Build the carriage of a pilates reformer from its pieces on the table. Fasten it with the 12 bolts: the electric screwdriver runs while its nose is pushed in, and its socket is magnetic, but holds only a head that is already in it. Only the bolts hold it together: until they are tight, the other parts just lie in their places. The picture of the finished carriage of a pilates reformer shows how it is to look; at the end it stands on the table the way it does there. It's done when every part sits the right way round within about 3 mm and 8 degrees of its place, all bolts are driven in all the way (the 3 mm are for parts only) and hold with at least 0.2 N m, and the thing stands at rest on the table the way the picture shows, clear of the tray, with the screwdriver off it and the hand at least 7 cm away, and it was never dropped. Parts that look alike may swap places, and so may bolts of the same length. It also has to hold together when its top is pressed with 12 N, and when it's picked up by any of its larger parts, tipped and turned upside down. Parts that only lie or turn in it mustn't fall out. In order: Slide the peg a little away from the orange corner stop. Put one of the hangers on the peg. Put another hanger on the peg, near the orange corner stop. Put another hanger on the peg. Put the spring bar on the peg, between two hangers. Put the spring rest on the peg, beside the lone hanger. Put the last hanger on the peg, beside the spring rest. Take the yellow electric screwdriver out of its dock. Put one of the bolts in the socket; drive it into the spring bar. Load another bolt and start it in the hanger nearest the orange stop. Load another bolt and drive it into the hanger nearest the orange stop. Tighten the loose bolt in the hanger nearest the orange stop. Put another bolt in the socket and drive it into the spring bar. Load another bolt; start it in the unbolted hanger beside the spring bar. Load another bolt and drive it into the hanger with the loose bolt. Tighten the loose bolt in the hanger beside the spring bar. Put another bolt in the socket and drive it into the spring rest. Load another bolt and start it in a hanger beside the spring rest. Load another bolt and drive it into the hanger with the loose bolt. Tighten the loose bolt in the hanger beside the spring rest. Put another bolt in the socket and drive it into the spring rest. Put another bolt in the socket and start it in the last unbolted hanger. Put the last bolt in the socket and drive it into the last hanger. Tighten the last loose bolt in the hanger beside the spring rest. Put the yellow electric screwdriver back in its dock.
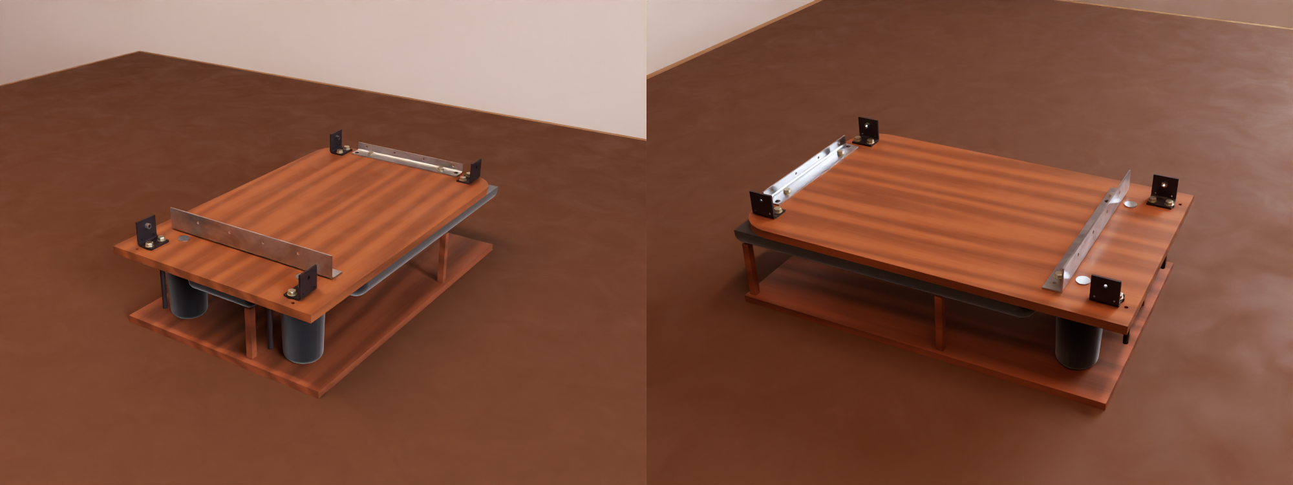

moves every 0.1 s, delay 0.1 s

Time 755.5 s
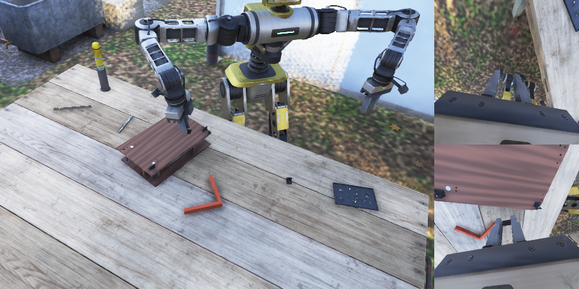C544 R477691462520598505530489595019e441633526 L655688500499600499412499453030e690625563

R447503498500510506500
R448503498500510506500 L500501500500500500500
R448503497500510506500
R447504497499510506500
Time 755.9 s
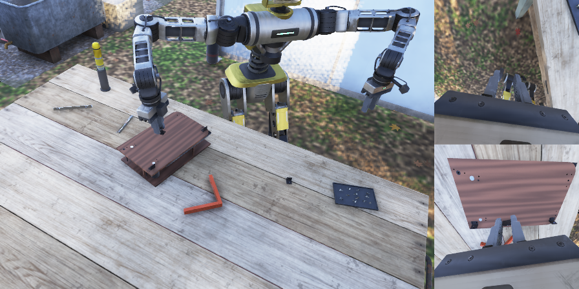C544 R454692461512599503546492589019e440632531 L655688500500600499412500452030e690623563

R447504497499511506500 L499500500
R449504496499511506500
R454507496499509505500
R460511498499508505500
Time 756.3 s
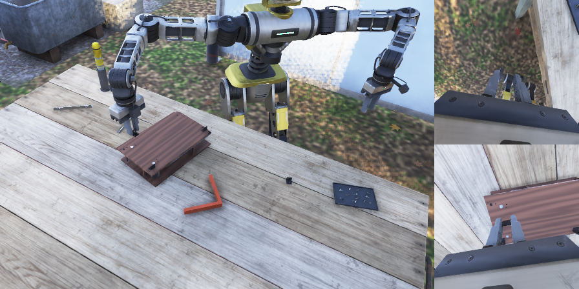C544 R429695460504600500561498579019e440631530 L655688500500600499412500452030e690623563

R474516498499505504500
R490520498
R499519499
R502515500
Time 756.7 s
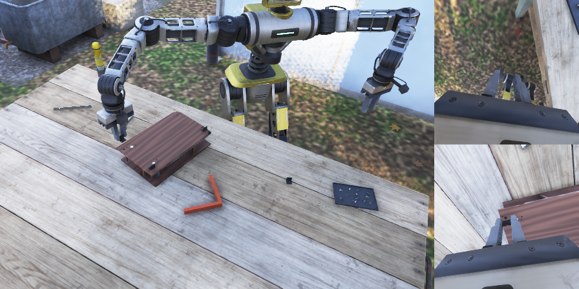C544 R422702459500600499564500577019e441632527 L655688500500600499412500452030e690623563

R502509501
R501503500
hold
hold
hold
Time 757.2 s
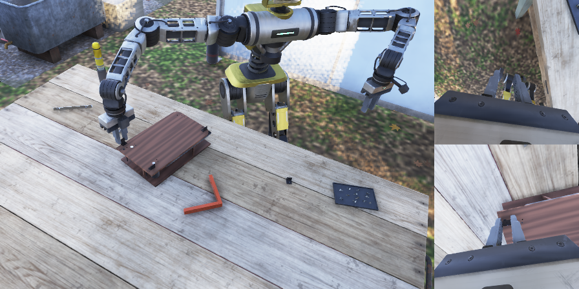C544 R423704459500600499564500577019e441633527 L655688500500600499412500452030e690623563

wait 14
R500501500
R500504499
R501506499
R501507499
R501507499
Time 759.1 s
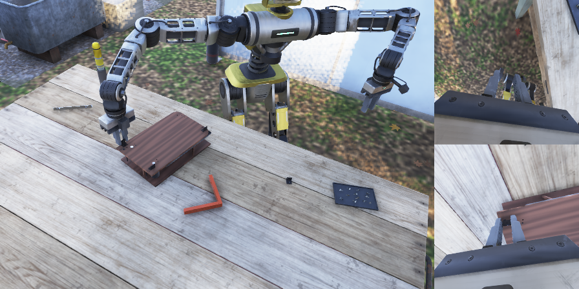C544 R423706459500600499564500577019e441633526 L655688500500600499412500452030e690623563

R500505500
R500503501
R500502500
R500502500
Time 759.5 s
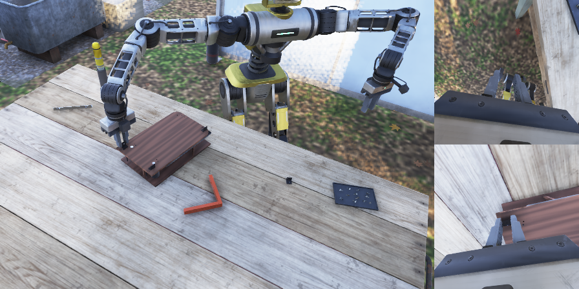C544 R423708459500600499564500577019e441633526 L655688500500600499412500452030e690623563

R500502500
R500502500
R500502500
hold
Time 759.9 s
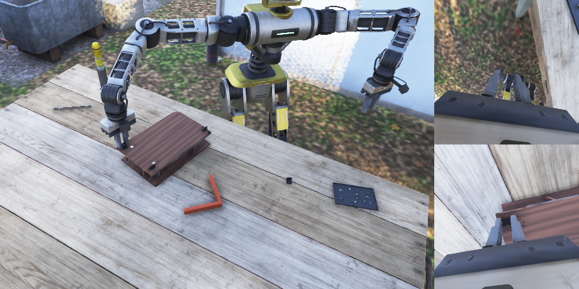C544 R423709459500600499564500577019e441633525 L655688500500600499412500452030e690623563

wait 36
R500500500
R500499500
R500498500
hold
hold
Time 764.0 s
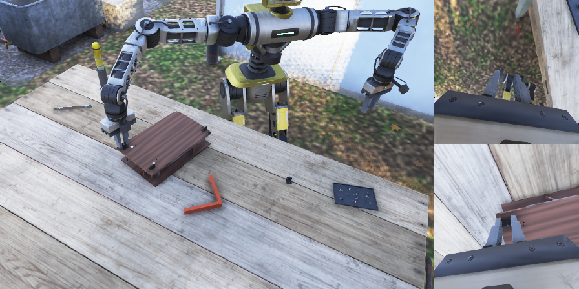C544 R423709459500600499564500577019e441633526 L655688500500600499412500452030e690623563

hold
R500501500
hold
R500502500
hold
R499501500
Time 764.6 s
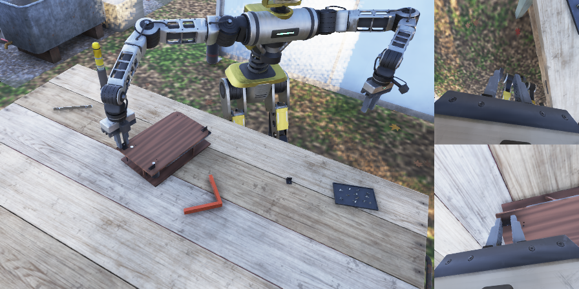C544 R423709459500600499564500577019e441633525 L655688500500600499412500452030e690623563

hold
R500501500
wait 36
R500501500500500500514
R500501500500500500507
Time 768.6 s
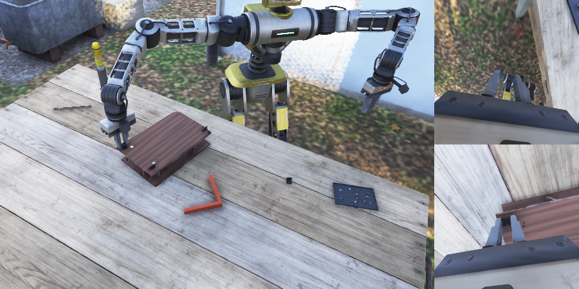C544 R423709459500600499564501577019e441633525 L655688500500600499412500452030e690623563

hold
hold
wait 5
R500498500
R500495500
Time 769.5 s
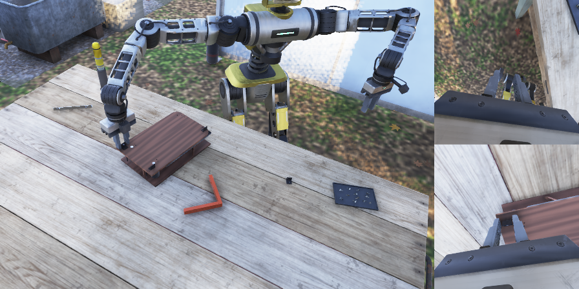C544 R423710459500600499564501577026e441633525 L655688500500600499412500452030e690623563

R500491500
R500490500
R500490500
R500491500
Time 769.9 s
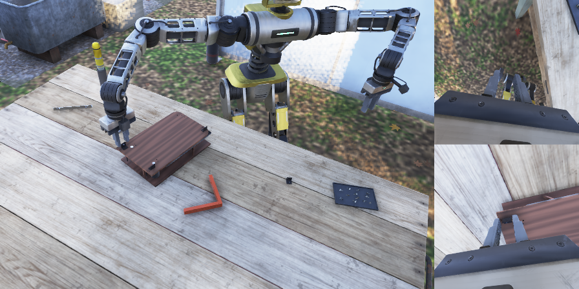C544 R423706459500600499564501577026e441633527 L655688500500600499412500452030e690623563

R500492500
R500495500
R500498500
hold
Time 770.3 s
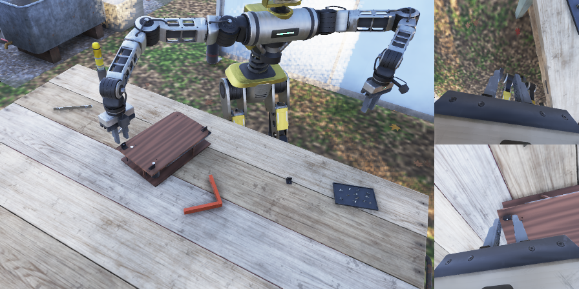C544 R423703459500600499564501577026e441632527 L655688500500600499412500452030e690623563

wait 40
R500498500
R500492500
R499487500
R499490500
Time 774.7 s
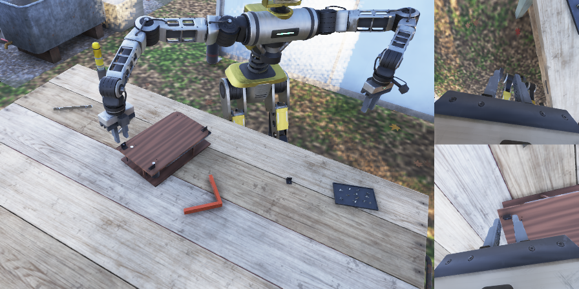C544 R423701459500600499564501577026e440632528 L655688500500600499412500452030e690623563

hold
R500500500
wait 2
B500500502
R503500497 L502500502 B500500509
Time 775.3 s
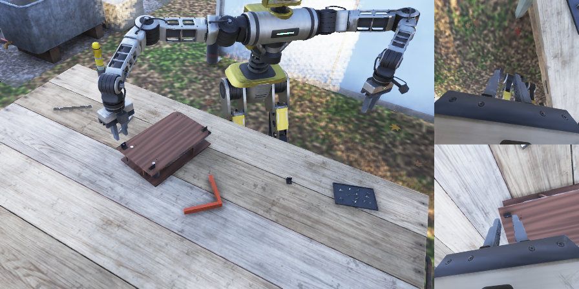C544 R423699459500600499564501577026e440632528 L655688500500600499412500452030e690623563

R508500490500498500500 L505500506500498500500 B500500519
R515500483500496500500 L509500512500496500500 B500500531
R520500479500496500500 L512500515500495500500 B500500542
R522500479500496500500 L512500517500495500500 B500500552
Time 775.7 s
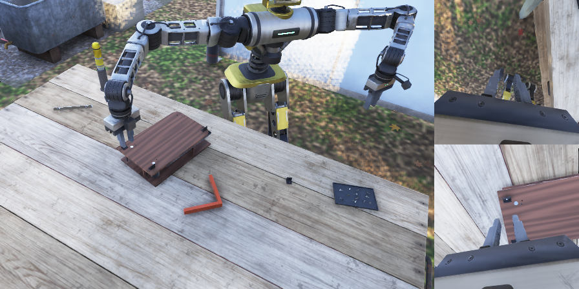C544 R433699448500600499558500582026e444633518 L661688508500600500417500445030e691624573

R521500481500495500500 L510500516500496500500 B500500560
R521500484500496500500 L508500515500496500500 B500500567
R518500487500497500500 L506500514500496500500 B500500572
R515500491500497500500 L504500512500497500500 B500500575
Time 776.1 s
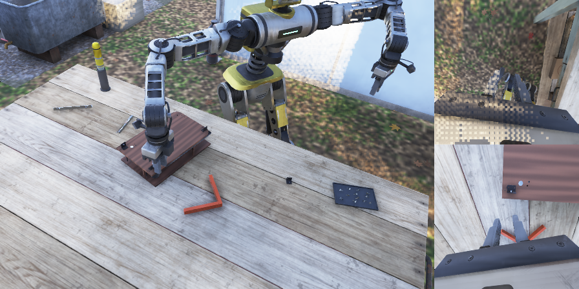C544 R474699417501600500533500594026e466637484 L676688538500600499436500424030e686627614

R511500494 L502500508500498500500 B500500577
R508500497500499500500 L501500504 B500500577
B500500574
R498500501 L500500499 B500500570
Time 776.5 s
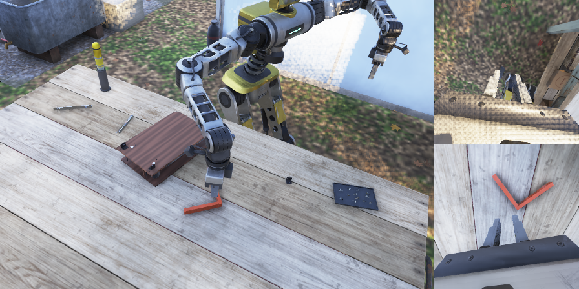C544 R518699399501600500508500600026e492638463 L681688569500600499457499410030e672628644

R492500502 L499500495500501500500 B500500564
R487500502500502500500 L500500491500502500500 B500500557
R482500502500503500500 L501500489500503500500 B500500549
R479500502500503500500 L501500486500504500500 B500500539
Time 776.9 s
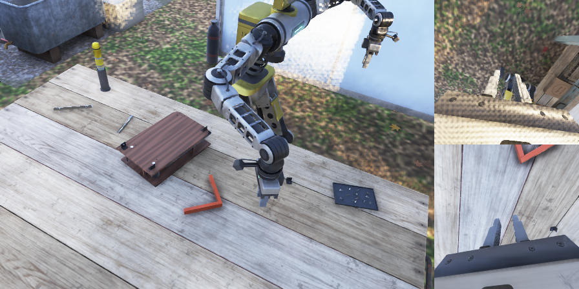C544 R547699394501600500491500600026e510637454 L680688589501600499473499404030e660627660

R475500502500504500500 L501500484501504500500 B500500528
R471500502500505500500 L502500481501504500500 B500500516
R469500503500505500500 L502500479500505500500
R471501503500505500500 L502500481500505500500
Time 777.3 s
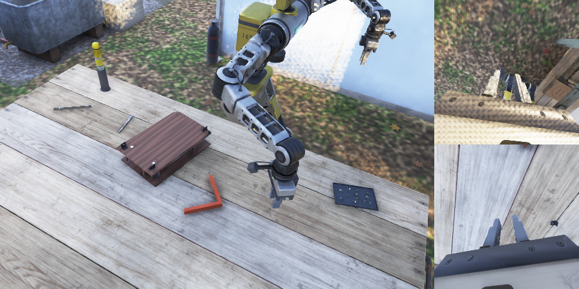C544 R549699394500600500489500599026e510633455 L680688591501600500474500403030e660625658

R478500502 L501499486500503500500
R489500501500502500500 L501499492
R496500501 L501500497499501500500
hold
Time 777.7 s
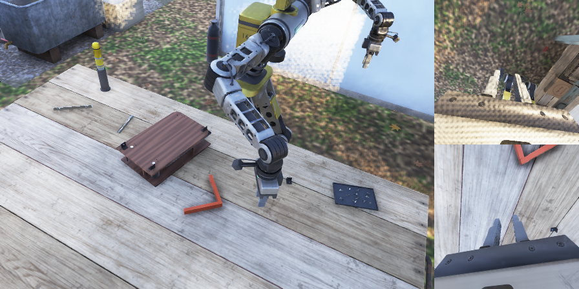C544 R541699395501600500494500600026e507631457 L681688585500600500470500405030e663624655

L499500500500500500500
R500500500 L499500500
hold
hold
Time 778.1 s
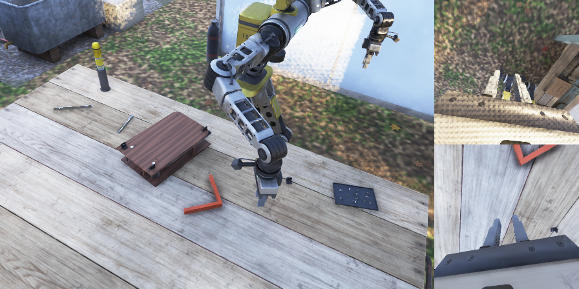C544 R541699395500600500494500600026e507631457 L681688585500600500470500405030e663624655

L500500500
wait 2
B498500500
B491500500
B481500500
B470500501
B461500501
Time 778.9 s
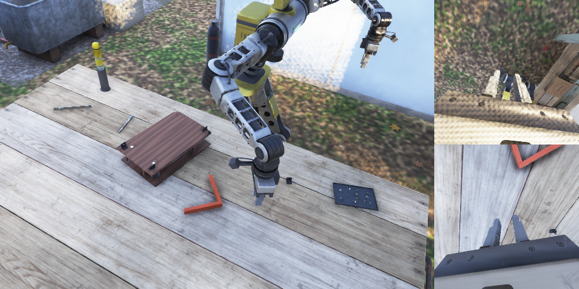C544 R538699397500600500494500600026e503631459 L678688587500600500470500405030e659624656

R500500500 L499499501 B453500501
B447500501
B441500501
B437500501
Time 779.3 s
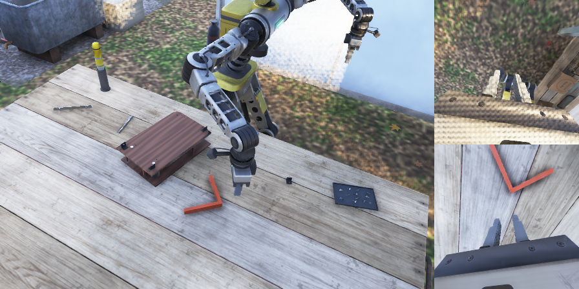C544 R518699407500600500494500600026e480632471 L657688598500600500470500405030e635624669

L500500501 B434500501
B433500501
R501499500 B433500502
B434500502
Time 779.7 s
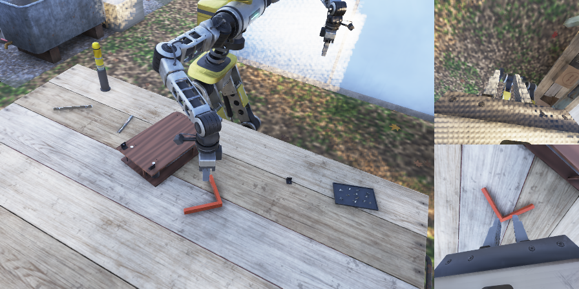C544 R496699419500600500494500600026e461632481 L634688611500600500470500404030e615625680

R501500500 B438500501
B443500501
R500501500 B449500501
L500500499 B456500501
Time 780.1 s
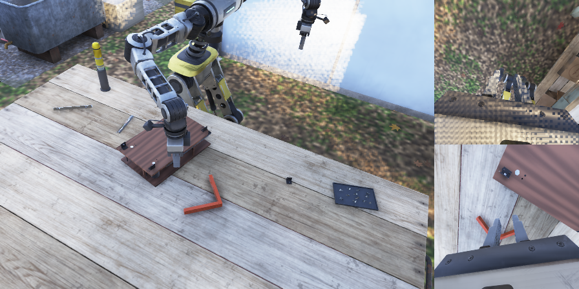C544 R470699433501600500493500600026e432632496 L607688625501600500471500404030e586625696

L500500499 B464500501
R500500499 B473500500
R499500500 L501501499 B483500500
B493500500
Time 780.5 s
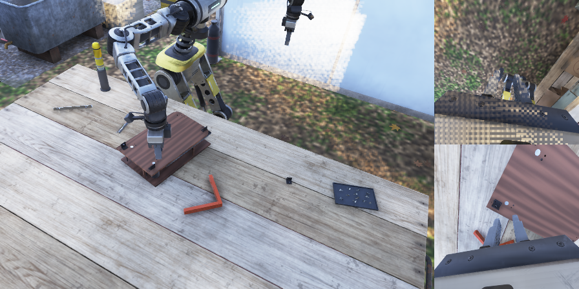C544 R457699440501600500493500600026e421631502 L594688632501600499471500404030e574624702

R501501500
hold
hold
hold
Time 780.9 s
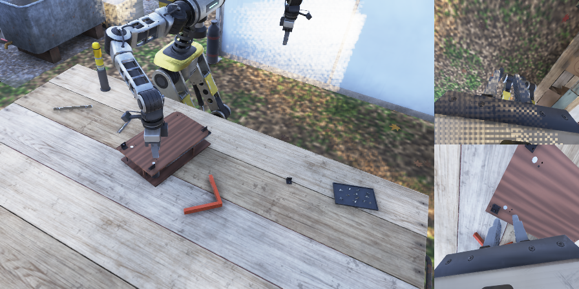C544 R457699440500600500493500600026e421631502 L594688632500600500471500404030e574625701

hold
hold
hold
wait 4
R498500500 L500500499 B500500496
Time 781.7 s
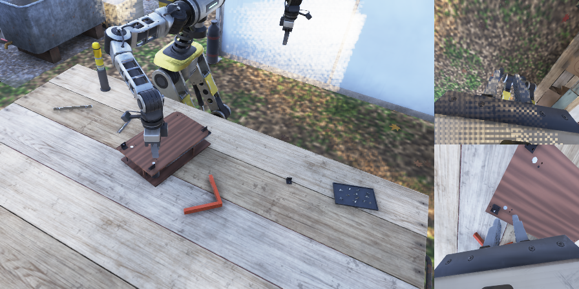C544 R456699441500600500493500600026e421631502 L593688632500600500471500404030e574625702

R494500501500501500500 L500500496500501500500 B500500490
R488500501500502500500 L500500492500502500500 B500500483
R484500502500503500500 L501500489500503500500 B500500476
R482500503500503500500 L501500488500503500500 B500500470
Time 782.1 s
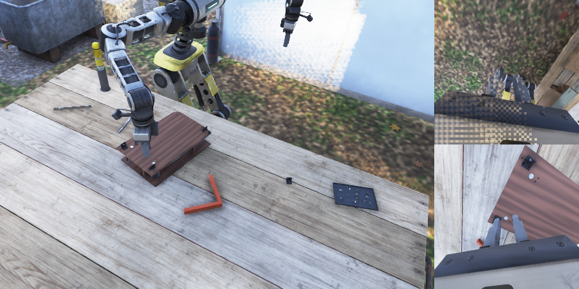C544 R443699442500600500500500600026e413630506 L594688623500600500464500407030e579624694

R482500504500503500500 L500500488500503500500 B500500464
R482500504500503500500 L499500488500503500500 B500500458
R483500504500503500500 L499500488500502500500 B500500452
R484500505500502500500 L499500489500502500500 B500500447
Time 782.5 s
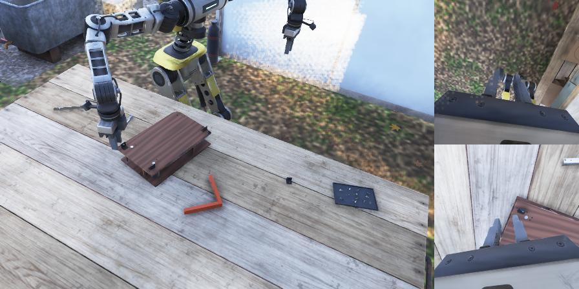C544 R418699449500600500515500599026e401628515 L593688606500600500451500413030e587624680

R485500506500502500500 L498500490500503500500 B500500442
R486500506500502500500 L498499490 B500500437
R487500507500503500500 L497500491500502500500 B500500433
R489500507 L497500492500503500500 B500500429
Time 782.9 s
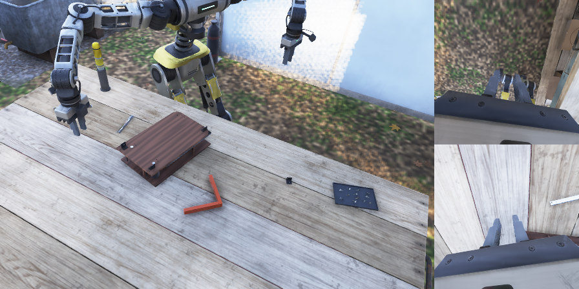C544 R377699468500600500539500592026e377626538 L586688577500600500431500428030e598623647

R490500507500502500500e496501506 L497500493 B500500425
R491500506 L497500494499501500500 B500500423
R493500506500501500500 L497500495499501500500 B500500421
R495500506500501500500 L497500496500502500500 B500500419
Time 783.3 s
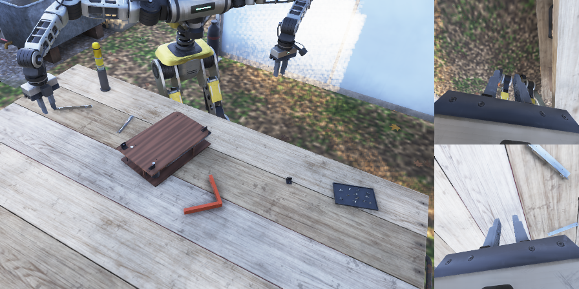C544 R345699494500600500559500581026e363626558 L573688553500600499416499445030e600623623

R496500505500501500500 L497500497 B500500417
R497500504500501500500 L498500497 B500500416
R498500503 L499500498 B500500416
B500500417
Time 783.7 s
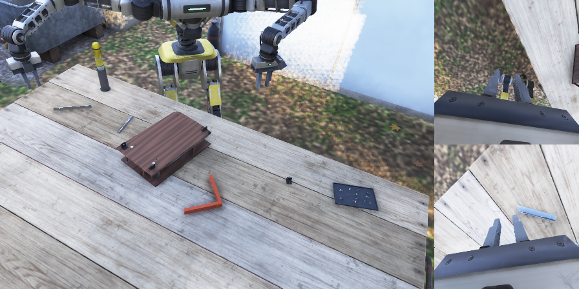C544 R316699534500600500578500562026e351625590 L551688529500600500405500470030e596623590

B500500418
R501500498 L501500501 B500500419
R501500497 B500500421
R501500496 L502500501 B500500423
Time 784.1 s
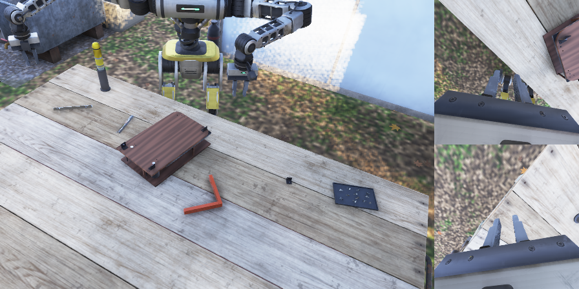C544 R298699581500600499592500538026e348625629 L523688511500600500400500497030e580623554

R501500494500499500500 L504500502499499500500 B500500426
R501500492 L505499502 B500500430
R501499491500498500500 L506499502500498500500 B500500434
R501499490 L507500501 B500500438
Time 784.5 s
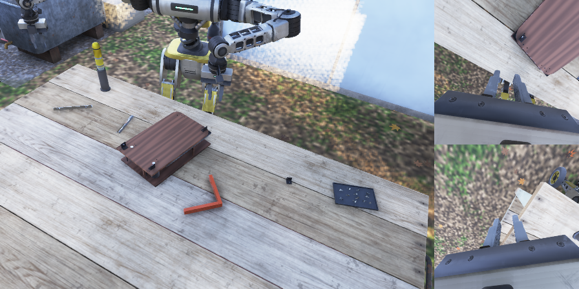C544 R294699617500600499598500519026e352625655 L500688504500600500401500517030e566623534

R501500489500498500500 L508501501500498500500 B500500443
R500500487500498500500 L508500501500498500500 B500500448
R499500486500498500500 L509500501500498500500 B500500453
R498500486500498500500 L510500502500498500500 B500500459
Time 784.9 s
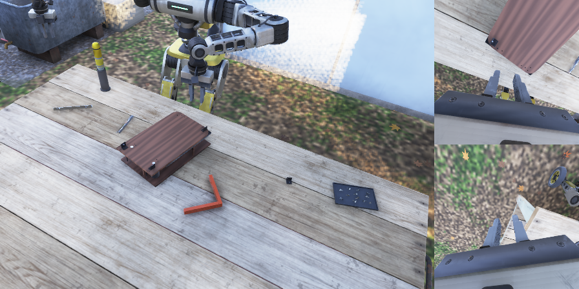C544 R295699641500600499600500506026e357626672 L485688501500600500405500530030e553623521

R498500484500497500500 L511500501500497500500 B500500465
R498500483500497500500 L511500501500497500500 B500500472
R498500482500497500500 L511501501500497500500 B500500478
R497500483501497500500 L512500500500497500500 B500500485
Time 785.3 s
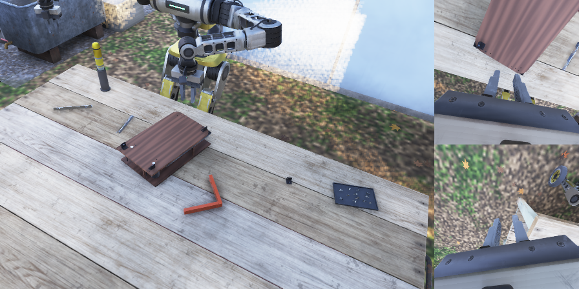C544 R296699650500600499600500501026e360628679 L479688501500600500406500535030e549624517

R497500482500497500500 L513500500500497500500 B500500491
R497500482500498500500 L512500501500498500500
R498500484500498500500 L511500501500498500500
R498500487500498500500 L508500500500498500500
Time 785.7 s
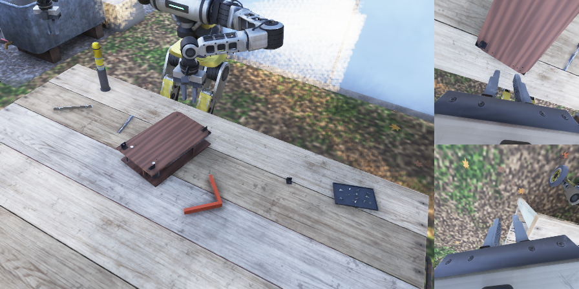C544 R296699646500600499600500503026e359630679 L481688501499600499406500533030e551625517

R499500493 L504500500
R499500497 L502500500
hold
hold
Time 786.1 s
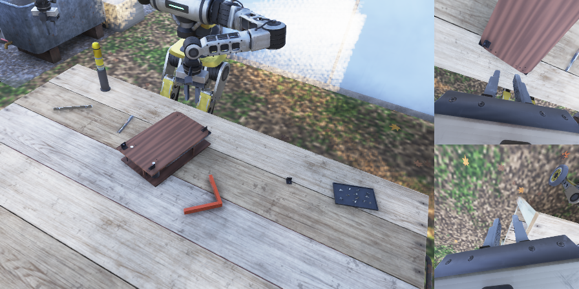C544 R295699643500600499600500504026e357631677 L483688501499600499405500532030e553625518

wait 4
B504500501
R500500499 L501500500 B515500503
R499500495 L502501499 B530500505
R498501492500499500500 L503501498500499500500 B540500507
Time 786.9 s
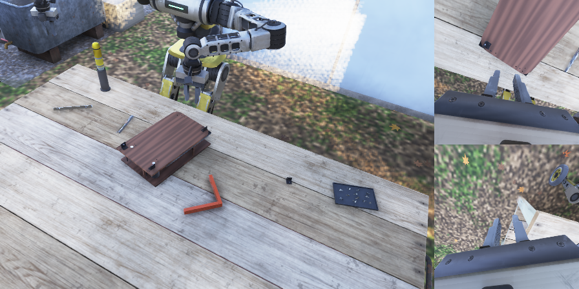C544 R293699638500600499600500505026e354631670 L483688498499600499405500531030e552625514

R498501493 L502501499 B541500507
R500500498 B531500506
R501499503 B515500503
R502499507 L499499501
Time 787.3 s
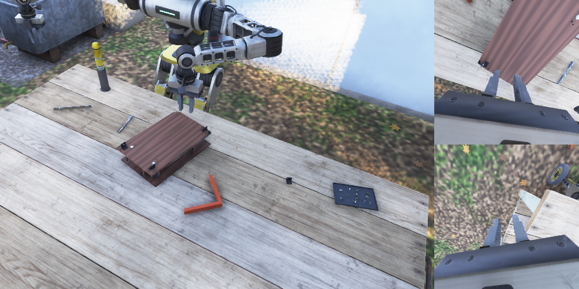C544 R285699618500600499600500507026e346631655 L478688484499600499404500529030e548625503

R502499508500501500500 L497499501500501500500
R500500505 L496500500
R500501501
L500500500
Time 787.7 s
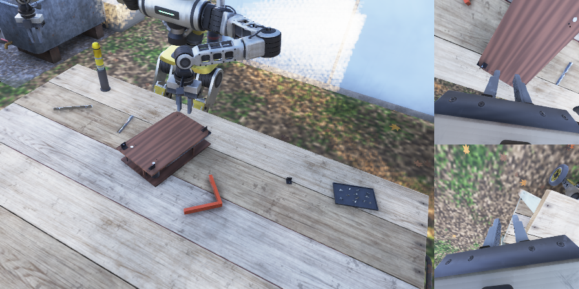C544 R285699622500600500600500506026e347631657 L477688484500600500404500529030e547625503

R500500500
hold
hold
hold
